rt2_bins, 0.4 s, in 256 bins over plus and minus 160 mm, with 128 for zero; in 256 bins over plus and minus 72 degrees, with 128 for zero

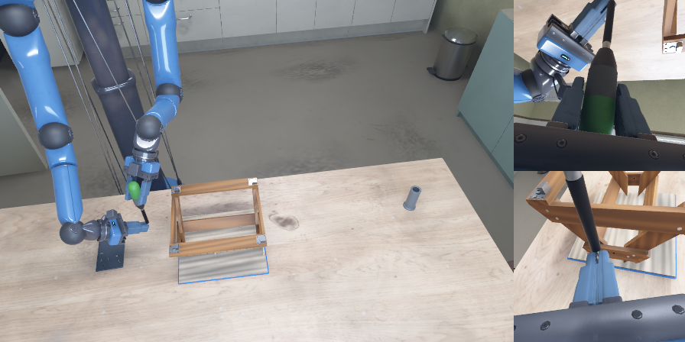R 562 -105 939, -1 87 -50, 100 1 0, 2. L 568 -95 1095, 41 -50 -76, 76 65 -1, 38. Base. Camera 1428 -93 2051, -60 29 -74, 46 89 -3

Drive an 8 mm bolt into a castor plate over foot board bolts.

0 128 128 128 128 128 128 255 127 128 127 129 128 121 178 128 128 128
